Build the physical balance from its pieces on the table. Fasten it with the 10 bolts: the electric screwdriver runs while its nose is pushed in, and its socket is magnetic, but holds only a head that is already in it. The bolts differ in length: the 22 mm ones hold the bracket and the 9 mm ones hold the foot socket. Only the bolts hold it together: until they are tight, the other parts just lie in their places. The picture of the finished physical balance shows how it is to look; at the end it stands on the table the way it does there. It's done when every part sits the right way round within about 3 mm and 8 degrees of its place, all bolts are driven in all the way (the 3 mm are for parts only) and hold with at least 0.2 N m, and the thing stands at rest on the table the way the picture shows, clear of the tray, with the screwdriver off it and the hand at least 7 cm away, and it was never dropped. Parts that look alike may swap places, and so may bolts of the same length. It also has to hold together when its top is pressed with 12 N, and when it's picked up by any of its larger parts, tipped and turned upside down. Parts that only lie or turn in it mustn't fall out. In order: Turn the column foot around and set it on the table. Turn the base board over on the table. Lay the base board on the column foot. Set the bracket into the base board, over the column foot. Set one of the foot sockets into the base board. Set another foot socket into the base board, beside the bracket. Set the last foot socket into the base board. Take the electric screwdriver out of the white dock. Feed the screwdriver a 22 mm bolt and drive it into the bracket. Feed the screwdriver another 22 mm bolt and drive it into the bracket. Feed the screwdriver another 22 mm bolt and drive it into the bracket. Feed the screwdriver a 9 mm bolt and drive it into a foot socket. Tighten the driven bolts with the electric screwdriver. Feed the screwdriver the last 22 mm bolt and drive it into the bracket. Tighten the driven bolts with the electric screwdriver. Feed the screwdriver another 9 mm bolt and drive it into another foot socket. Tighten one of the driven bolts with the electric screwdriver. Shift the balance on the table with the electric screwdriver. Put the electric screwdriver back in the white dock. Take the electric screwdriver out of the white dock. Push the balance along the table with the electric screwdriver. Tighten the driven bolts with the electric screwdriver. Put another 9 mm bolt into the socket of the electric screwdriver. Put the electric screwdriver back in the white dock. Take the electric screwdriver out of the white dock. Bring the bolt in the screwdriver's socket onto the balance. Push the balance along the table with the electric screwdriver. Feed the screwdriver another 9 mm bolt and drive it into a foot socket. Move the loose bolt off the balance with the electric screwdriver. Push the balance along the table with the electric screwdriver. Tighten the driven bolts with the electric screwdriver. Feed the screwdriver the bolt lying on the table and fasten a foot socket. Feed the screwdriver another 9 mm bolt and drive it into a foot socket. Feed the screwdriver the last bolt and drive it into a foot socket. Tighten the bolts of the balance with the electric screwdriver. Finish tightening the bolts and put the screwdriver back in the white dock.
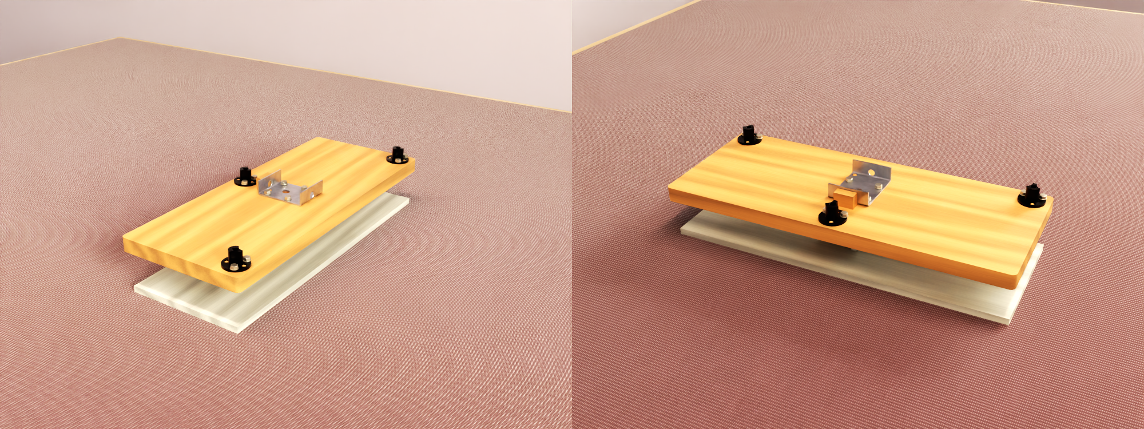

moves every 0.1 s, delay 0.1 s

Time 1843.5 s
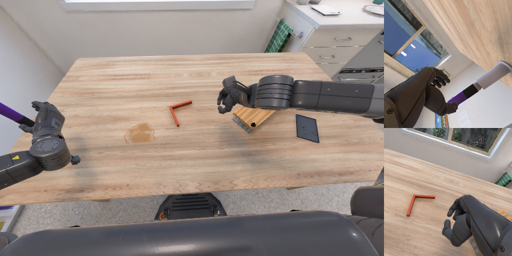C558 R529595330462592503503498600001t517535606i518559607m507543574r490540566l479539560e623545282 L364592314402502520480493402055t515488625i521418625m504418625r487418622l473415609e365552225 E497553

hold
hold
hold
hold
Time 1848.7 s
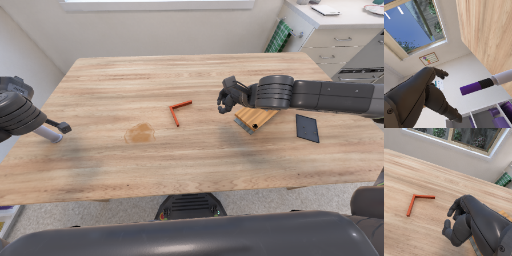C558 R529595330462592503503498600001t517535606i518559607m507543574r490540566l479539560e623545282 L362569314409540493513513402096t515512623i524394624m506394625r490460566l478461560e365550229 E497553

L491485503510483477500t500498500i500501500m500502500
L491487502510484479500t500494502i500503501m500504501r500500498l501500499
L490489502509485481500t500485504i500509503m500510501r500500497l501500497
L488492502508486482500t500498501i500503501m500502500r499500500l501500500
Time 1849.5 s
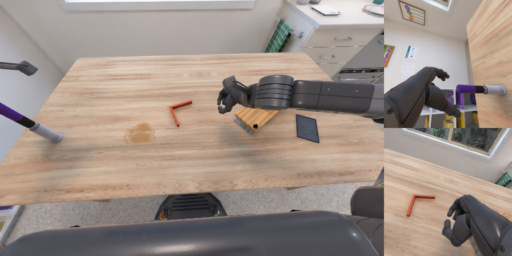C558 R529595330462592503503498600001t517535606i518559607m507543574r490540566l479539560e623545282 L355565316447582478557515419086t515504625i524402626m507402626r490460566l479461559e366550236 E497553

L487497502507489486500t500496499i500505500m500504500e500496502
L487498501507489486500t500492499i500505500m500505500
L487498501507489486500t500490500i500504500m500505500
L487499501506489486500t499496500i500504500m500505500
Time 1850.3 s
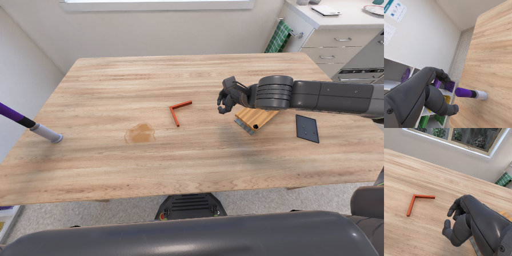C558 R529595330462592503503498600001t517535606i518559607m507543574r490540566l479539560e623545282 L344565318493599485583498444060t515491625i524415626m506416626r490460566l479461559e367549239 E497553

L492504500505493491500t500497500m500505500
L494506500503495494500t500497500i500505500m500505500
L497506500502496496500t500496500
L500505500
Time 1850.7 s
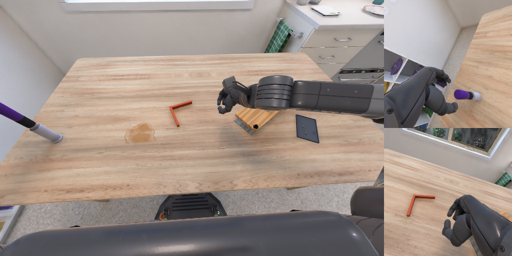C558 R529595330462592503503498600001t517535606i518559607m507543574r490540566l479539560e623545282 L342568318503599489586492450051t515487625i524421626m506421626r490460566l479461559e367549239 E497553

L501504499i500501500m500502500
Lt500494499i500504499m500504499r500500499l500500499
Lt500499500i500501500m500500499r500500501l500500501
Lm500499500r500500501l500500501
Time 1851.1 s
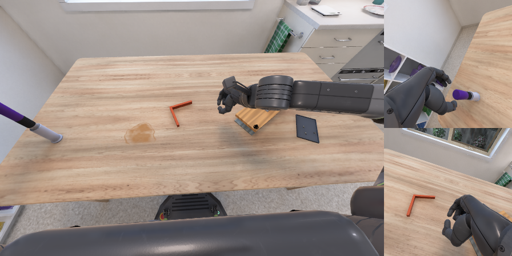C558 R529595330462592503503498600001t517535606i518559607m507543574r490540566l479539560e623545282 L342570318504599490587492451043t515482624i524424625m506425625r490460565l479461559e367550238 E497553

hold
hold
hold
hold
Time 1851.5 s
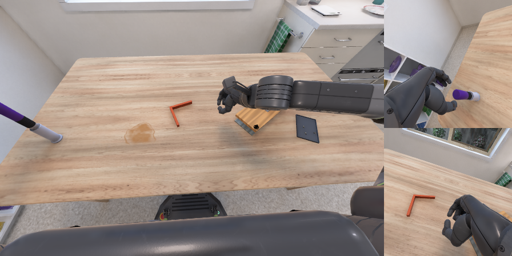C558 R529595330462592503503498600001t517535606i518559607m507543574r490540566l479539560e623545282 L342570318504599490587492451046t515484625i524423625m506423625r490460566l478461560e367550238 E497553

hold
hold
hold
hold
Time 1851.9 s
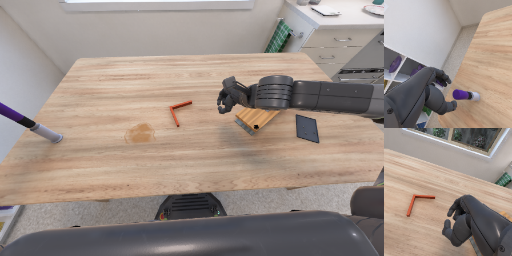C558 R529595330462592503503498600001t517535606i518559607m507543574r490540566l479539560e623545282 L342570318504599490587492451046t515484625i524423626m506423625r490460566l478461560e367550238 E497553

hold
hold
hold
hold
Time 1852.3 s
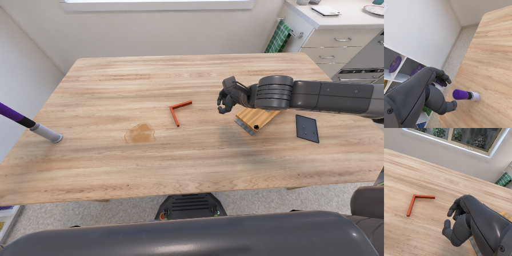C558 R529595330462592503503498600001t517535606i518559607m507543574r490540566l479539560e623545282 L342569318504599490587492451046t515484625i524423626m506423625r490460566l478461560e367550238 E497553

hold
L502499500
L503501500
L505504499501500501500
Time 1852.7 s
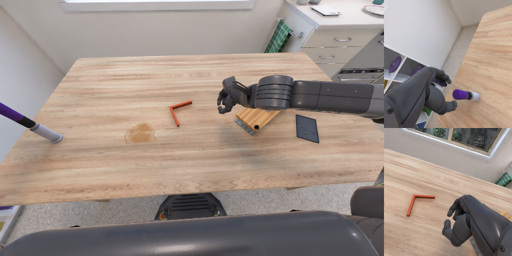C558 R529595330462592503503498600001t517535606i518559607m507543574r490540566l479539560e623545282 L342570318504599490587492451046t515484625i524423626m506423625r490460566l478461560e367550238 E497553

L505509499501500502500
L504514499
L503518499t500499500
L501521499
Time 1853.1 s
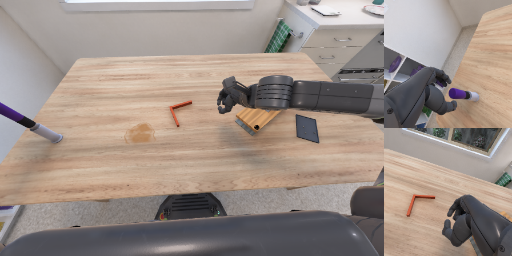C558 R529595330462592503503498600001t517535606i518559607m507543574r490540566l479539560e623545282 L343576318502600491587494451045t515484625i524423626m506423625r490460566l478461560e366550235 E497553

L500522500500500501500
L500522500
L500520500i500501500m500501500
L501516499
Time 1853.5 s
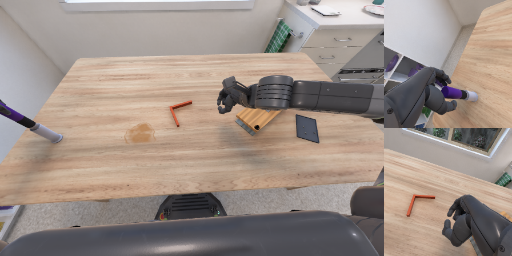C558 R529595330462592503503498600001t517535606i518559607m507543574r490540566l479539560e623545282 L343584318501600491587494451045t515483625i524423626m506423625r490460566l478461560e366550233 E497553

L502511499
L502505499
hold
hold
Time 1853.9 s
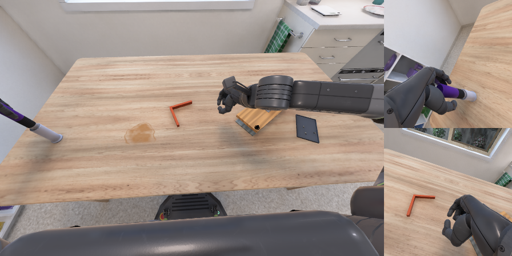C558 R529595330462592503503498600001t517535606i518559607m507543574r490540566l479539560e623545282 L343588318501600491587494451044t515483625i524424626m506424625r490460566l478461560e366551232 E497553

hold
hold
hold
hold
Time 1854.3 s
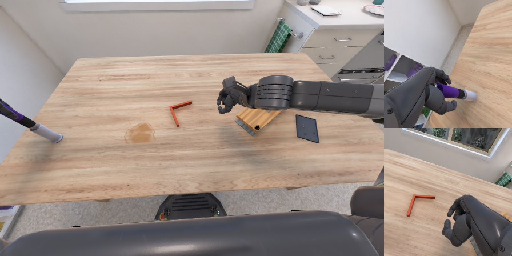C558 R529595330462592503503498600001t517535606i518559607m507543574r490540566l479539560e623545282 L343588318501600491587494451044t515483625i524424626m506424625r490460566l478461560e366551232 E497553

hold
hold
hold
hold
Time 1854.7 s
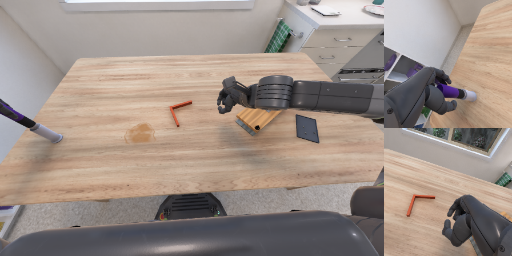C558 R529595330462592503503498600001t517535606i518559607m507543574r490540566l479539560e623545282 L343588318501600491587494451044t515483625i524424626m506424625r490460567l478461560e366551232 E497553

hold
hold
L501499499
L501500499
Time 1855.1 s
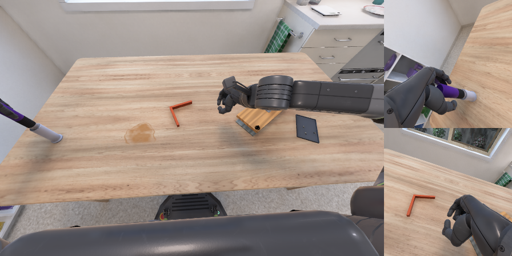C558 R529595330462592503503498600001t517535606i518559607m507543574r490540566l479539560e623545282 L343588318501600491587494451044t515483625i524424626m506424625r490460567l478461560e366551232 E497553

L500502500
L500505500i500499500m500499500
L499508501
L499510501
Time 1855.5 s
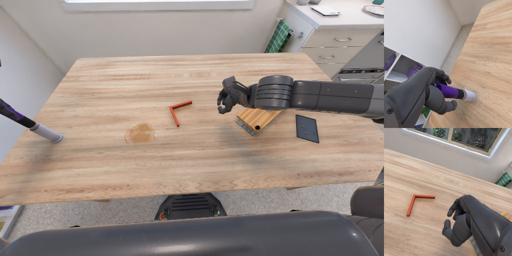C558 R529595330462592503503498600001t517535606i518559607m507543574r490540566l479539560e623545282 L343590318501600491587494451044t515483625i524423626m506423625r490460567l478461560e366551232 E497553

L499510501
L500509500
L501507500
L501506499
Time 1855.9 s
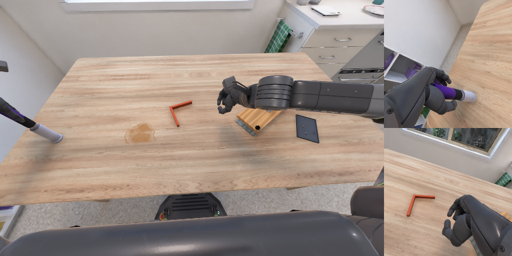C558 R529595330462592503503498600001t517535606i518559607m507543574r490540566l479539560e623545282 L342595319501600491587494451045t515483625i524423625m506423625r490460567l478461560e366551231 E497553

L501506499
L501505499
L501504500
L500502500
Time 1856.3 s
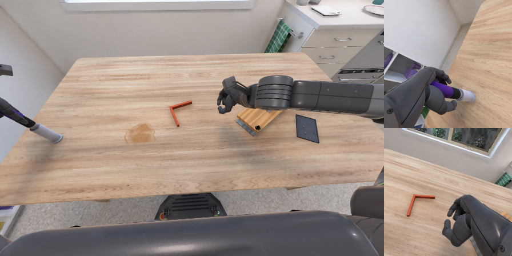C558 R529595330462592503503498600001t517535606i518559607m507543574r490540566l479539560e623545282 L342597319501600491587494451045t515483625i524423626m506423625r490460567l478461560e366551231 E497553

hold
hold
hold
hold
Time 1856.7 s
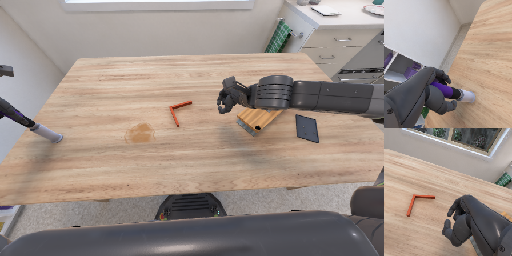C558 R529595330462592503503498600001t517535606i518559607m507543574r490540566l479539560e623545282 L342598319501600491587495451045t515483625i524423626m506423625r490460566l478461560e366552231 E497553

hold
hold
L501501500
hold
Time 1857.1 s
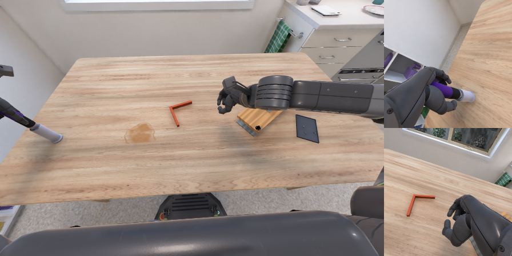C558 R529595330462592503503498600001t517535606i518559607m507543574r490540566l479539560e623545282 L342598319501600491587495451045t515483625i524423626m506423625r490460566l478461560e366552231 E497553

Lt500500499
hold
L500501500r500500499
hold
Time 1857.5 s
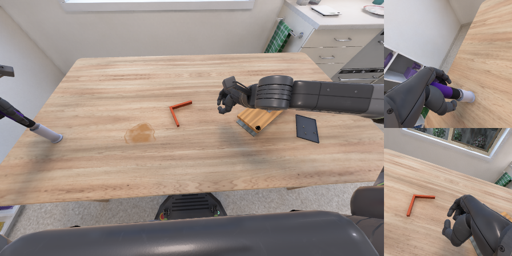C558 R529595330462592503503498600001t517535606i518559607m507543574r490540566l479539560e623545282 L342598319501600491587495451045t515483624i524423625m506423625r490460566l478461560e366552231 E497553

hold
L501501499t500500501i500501500
Lt500494500i500504499m500503499l500500499
L502501499t501487498i499507499m500507498r500500497l501500497
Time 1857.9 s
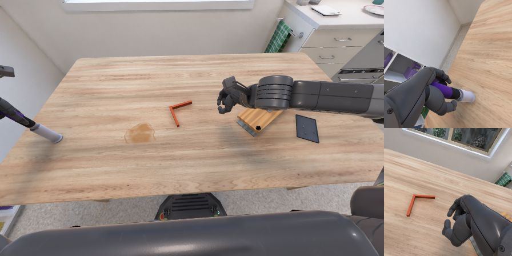C558 R529595330462592503503498600001t517535606i518559607m507543574r490540566l479539560e623545282 L341598319501600491587495451044t515483624i524424625m506423625r490460566l478461560e366552231 E497553

Lt501482497i499508499m500509498
Lt501489498i500505499m500505499r500500497l501499497
L501501499t501488497i500504499m500503499r500500497l501500497
L502501499t500495499i500499500m500498500r500500497l501500498
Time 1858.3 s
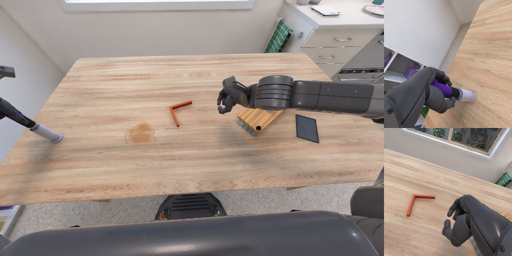C558 R529595330462592503503498600001t517535606i518559607m507543574r490540566l479539560e623545282 L342598319502600491587494451027t516474623i523432624m506432623r490460562l479460556e366552231 E497553

L502501499500500501500t500499500i500496501m500496501r500500497l500500498
L502501499t500495499i500498501m500499501r500500497l500500498
Lt501486496i500504499m500504499l500500498
L502502499t501483495i499507498m500507498r500499498l500499498
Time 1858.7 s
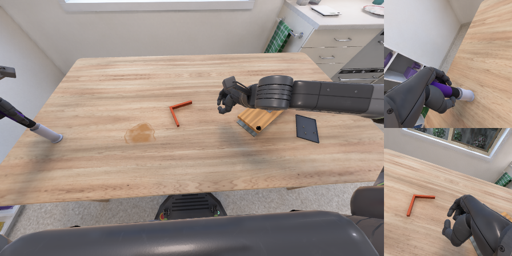C557 R533594336462592502502498600001t517535606i518559607m507543574r490540566l479539560e627544289 L346597322501600491588494452029t516474623i523430625m506429624r490460560l479460554e370550235 E497553

L501499500500500500500t501479494i499511498m500510498r500499498
Ll500499499
Lt501480494r500499498l500499499
Ll500499499
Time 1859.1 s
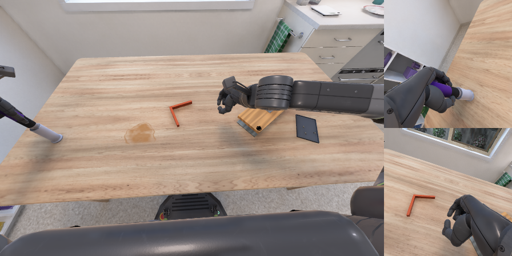C558 R529595330462592503503498600001t517535606i518559607m507543574r490540566l479539560e623545282 L343598318502600491587494451023t516472623i523434624m506433624r490460558l479459552e366551231 E497553

Ll500499499
L500499500r500499499
hold
Lt502479493
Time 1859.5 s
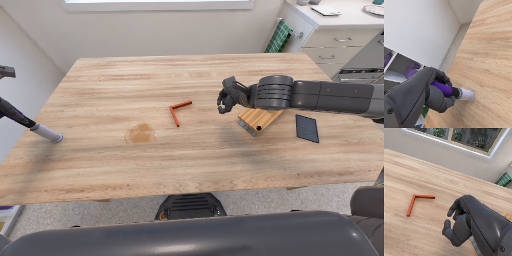C558 R529595330462592503503498600001t517535606i518559607m507543574r490540566l479539560e623545282 L343598318502600491587494451023t516472623i523434625m506433624r490459557l478458551e366551231 E497553

Lr500499499
hold
hold
Lr500499499
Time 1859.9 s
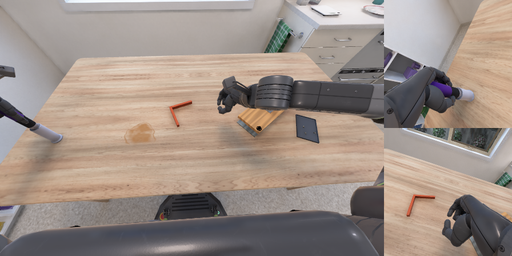C558 R529595330462592503503498600001t517535606i518559607m507543574r490540566l479539560e623545282 L343598318502600491587494451023t516472623i523434625m506433624r490458557l478458551e366551231 E497553

hold
Lr500499499
L501498499
L501496499
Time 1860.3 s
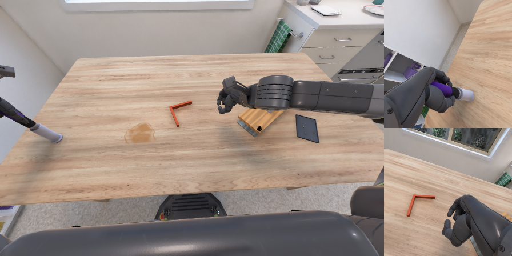C558 R529595330462592503503498600001t517535606i518559607m507543574r490540566l479539560e623545282 L343598318502600491587494451023t516472623i523434625m506433624r490458557l478458551e366551231 E497553

L501491500
L501485500
L501477500m499508497
L501470500
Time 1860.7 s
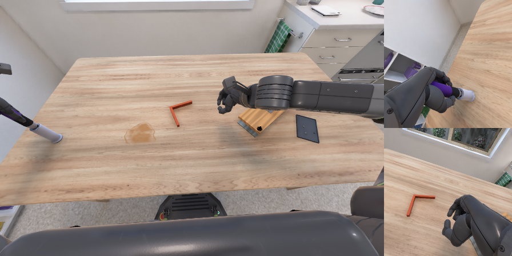C558 R530595330462592503503498600001t517535606i518559607m507543574r490540566l479539560e623545282 L343595318502600491587494451023t516472623i523434625m506433624r490457556l478458551e366551231 E497553

L501466500m500508497
L501463499
L501462499
L500460498
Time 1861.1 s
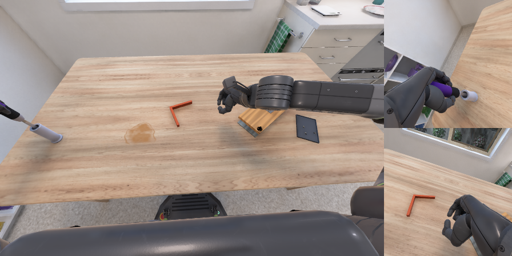C558 R530595330462592503503498600001t517535606i518559607m507543574r490540566l479539560e623545282 L343582318502600491587494451023t516472623i523434625m506433624r490457556l478458551e366551233 E497553

L501462499t501479493
L502464499
L502471500
L501479499
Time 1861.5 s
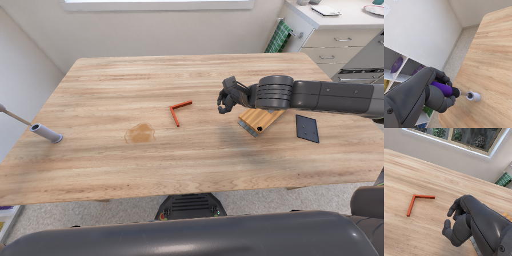C558 R530595330462592503503498600001t517535606i518559607m507543574r490540566l479539560e623545282 L343568318502600491587494451023t516472623i523434625m506433624r490457556l478458551e367550237 E497553

L501489499
hold
hold
hold
